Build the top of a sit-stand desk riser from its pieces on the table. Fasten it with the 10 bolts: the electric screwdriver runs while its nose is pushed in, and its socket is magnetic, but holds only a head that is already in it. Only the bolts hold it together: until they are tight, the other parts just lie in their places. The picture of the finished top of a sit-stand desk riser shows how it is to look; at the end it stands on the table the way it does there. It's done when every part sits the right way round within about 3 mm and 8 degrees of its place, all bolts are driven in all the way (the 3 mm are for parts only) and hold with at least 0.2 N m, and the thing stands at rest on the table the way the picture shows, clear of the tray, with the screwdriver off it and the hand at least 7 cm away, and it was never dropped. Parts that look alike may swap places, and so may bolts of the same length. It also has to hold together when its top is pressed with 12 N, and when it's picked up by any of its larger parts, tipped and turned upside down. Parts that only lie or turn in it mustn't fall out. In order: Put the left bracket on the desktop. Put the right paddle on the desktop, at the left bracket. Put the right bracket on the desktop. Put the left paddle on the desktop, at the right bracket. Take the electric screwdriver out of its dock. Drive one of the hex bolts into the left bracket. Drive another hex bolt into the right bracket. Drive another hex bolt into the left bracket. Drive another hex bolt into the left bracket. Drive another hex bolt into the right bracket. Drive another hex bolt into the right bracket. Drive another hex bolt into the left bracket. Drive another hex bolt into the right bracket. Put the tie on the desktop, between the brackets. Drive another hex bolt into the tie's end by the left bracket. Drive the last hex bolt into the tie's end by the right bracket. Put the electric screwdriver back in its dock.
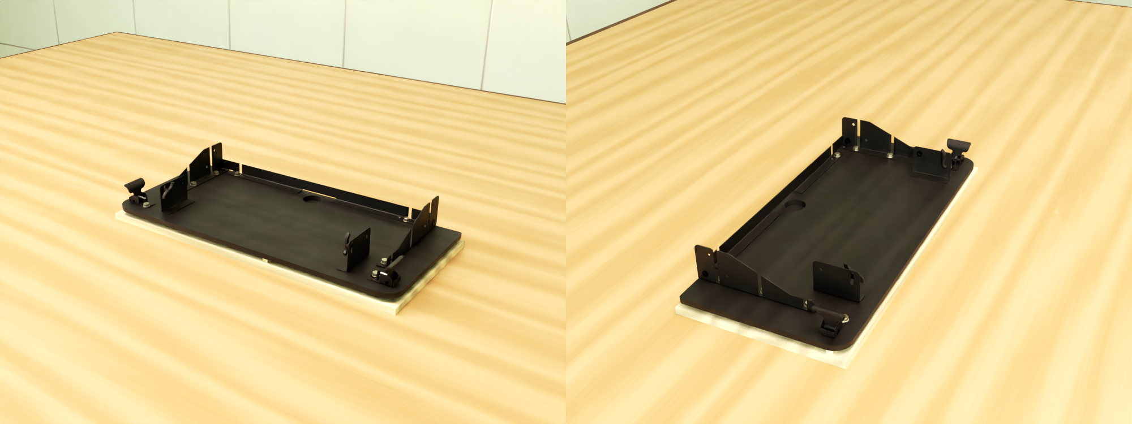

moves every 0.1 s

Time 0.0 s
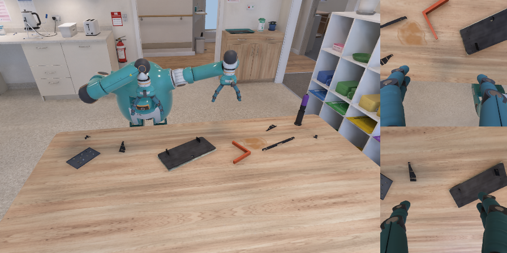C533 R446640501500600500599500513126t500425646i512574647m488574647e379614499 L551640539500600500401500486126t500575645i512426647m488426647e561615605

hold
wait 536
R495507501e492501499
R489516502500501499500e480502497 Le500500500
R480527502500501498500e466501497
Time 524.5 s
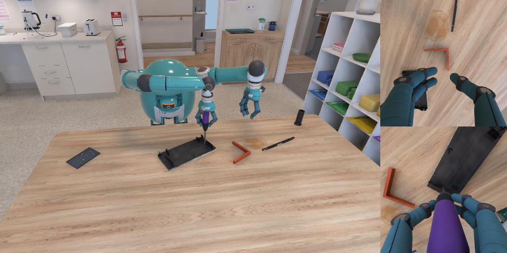C533 R522664510500600505407499538024t500480644i512522646m488520645e447606513 L573639494500600500553500415024t500521645i512480647m488480647e593610560

hold
hold
hold
hold
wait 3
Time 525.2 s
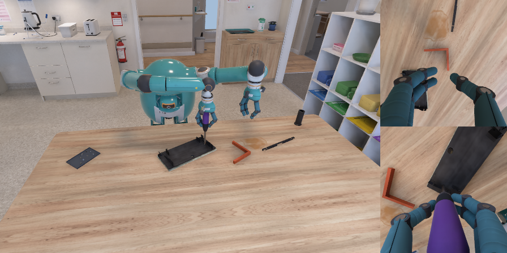C533 R522664510500600504407499538024t500480644i512522646m488520645e447606513 L573639494500600500553500415024t500521645i512480647m488480647e593610561

hold
hold
hold
hold
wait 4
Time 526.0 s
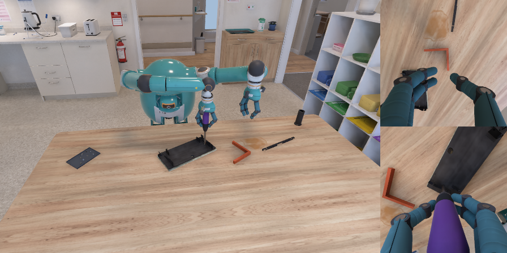C533 R522664510500600504407499538024t500480644i512522646m488520645e447606513 L573639494500600500553500415024t500521645i512480647m488480647e593610561

hold
hold
hold
hold
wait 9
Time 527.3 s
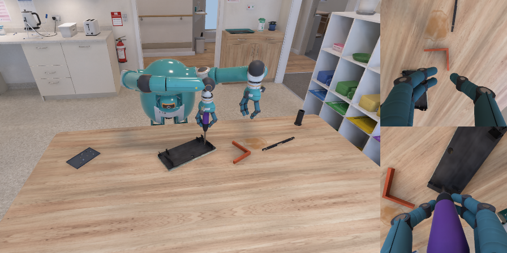C533 R522664510500600504407499538024t500480644i512522646m488520645e447606513 L573639494500600500553500415024t500521645i512480647m488480647e593610561

hold
hold
hold
hold
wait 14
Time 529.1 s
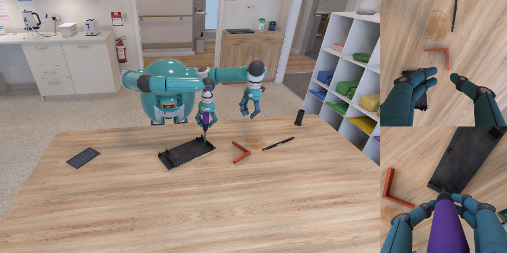C533 R522664510500600504407499538024t500480644i512522646m488520645e447606513 L573639494500600500553500415024t500521645i512480647m488480647e593610561

hold
hold
hold
hold
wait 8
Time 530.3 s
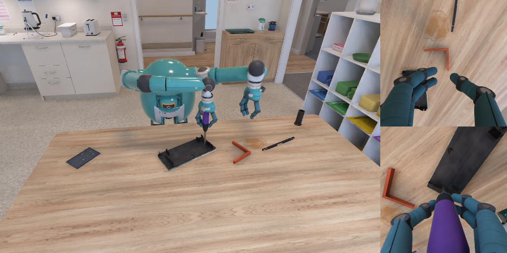C533 R522664510500600504407499538024t500480644i512522646m488520645e447606513 L573639494500600500553500415024t500521645i512480647m488480647e593610561

hold
hold
hold
hold
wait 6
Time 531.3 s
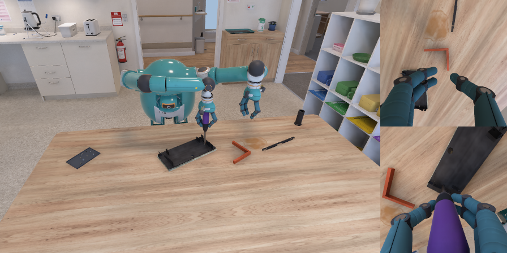C533 R522664510500600504407499538024t500480644i512522646m488520645e447606513 L573639494500600500553500415024t500521645i512480647m488480647e593610561

hold
hold
hold
hold
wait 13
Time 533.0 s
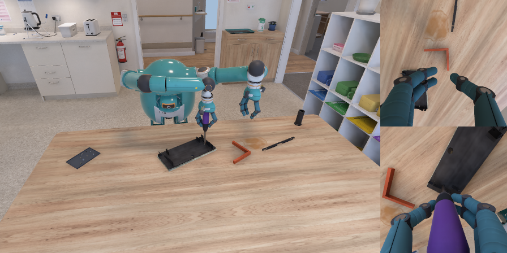C533 R522664510500600504407499538024t500480644i512522646m488520645e447606513 L573639494500600500553500415024t500521645i512480647m488480647e593610561

hold
hold
hold
hold
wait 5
